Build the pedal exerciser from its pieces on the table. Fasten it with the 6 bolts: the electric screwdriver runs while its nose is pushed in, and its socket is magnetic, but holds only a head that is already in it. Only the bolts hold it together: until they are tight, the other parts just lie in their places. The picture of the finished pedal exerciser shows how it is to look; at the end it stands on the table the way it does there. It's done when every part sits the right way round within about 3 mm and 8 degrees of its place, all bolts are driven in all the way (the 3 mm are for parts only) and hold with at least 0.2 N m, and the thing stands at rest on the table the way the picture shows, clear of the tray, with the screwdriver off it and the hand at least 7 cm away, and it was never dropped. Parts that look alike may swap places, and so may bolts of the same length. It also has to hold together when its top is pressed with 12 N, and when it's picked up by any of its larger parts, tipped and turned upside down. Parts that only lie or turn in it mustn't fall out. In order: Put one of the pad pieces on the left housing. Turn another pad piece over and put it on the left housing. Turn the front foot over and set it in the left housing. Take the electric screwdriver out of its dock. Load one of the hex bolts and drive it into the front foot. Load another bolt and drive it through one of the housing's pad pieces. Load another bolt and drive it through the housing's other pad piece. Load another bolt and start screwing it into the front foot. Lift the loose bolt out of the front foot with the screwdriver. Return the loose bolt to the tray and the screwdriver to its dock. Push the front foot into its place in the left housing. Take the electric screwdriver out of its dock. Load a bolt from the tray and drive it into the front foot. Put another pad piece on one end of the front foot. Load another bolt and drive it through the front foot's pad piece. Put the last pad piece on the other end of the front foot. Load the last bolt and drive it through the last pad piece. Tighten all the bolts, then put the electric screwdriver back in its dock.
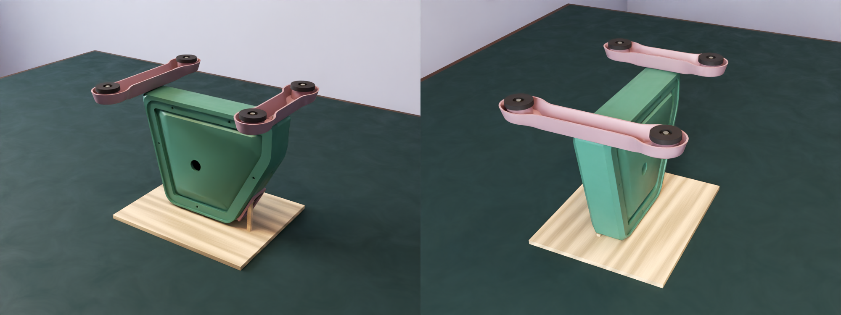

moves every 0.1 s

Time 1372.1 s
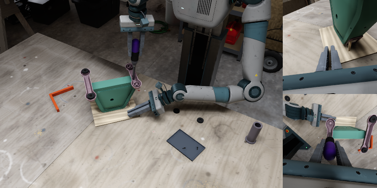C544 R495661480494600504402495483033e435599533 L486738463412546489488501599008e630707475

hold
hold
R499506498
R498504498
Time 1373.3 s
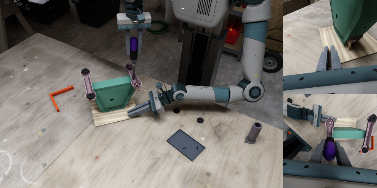C544 R494660482497600500401497484033e432600538 L486738463412546489488501599008e630707475

hold
hold
hold
hold
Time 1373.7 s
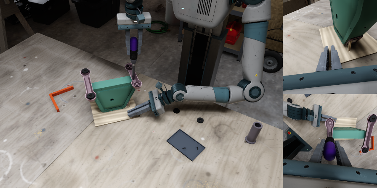C544 R494660482497600500401498484033e432600538 L486738463412546489488501599008e630707475

hold
hold
hold
hold
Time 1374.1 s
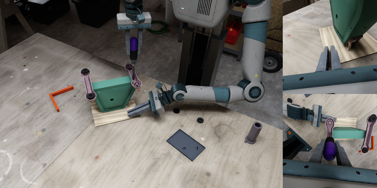C544 R494660482497600500401497484033e432600538 L486738463412546489488501599008e630707475

hold
hold
hold
hold
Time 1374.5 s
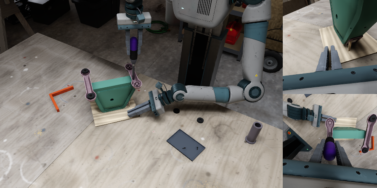C544 R494660482497600500401498484033e432600538 L486738463412546489488501599008e630707475

hold
hold
hold
hold
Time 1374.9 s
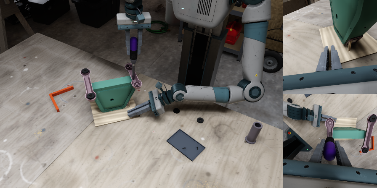C544 R493660482498600500401498484033e432600538 L486738463412546489488501599008e630707475

hold
hold
hold
hold
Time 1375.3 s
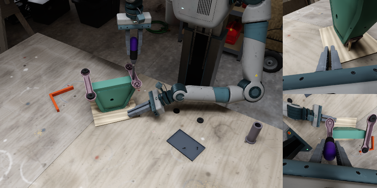C544 R494660482497600500401497484033e432600538 L486738463412546489488501599008e630707475

hold
hold
hold
hold
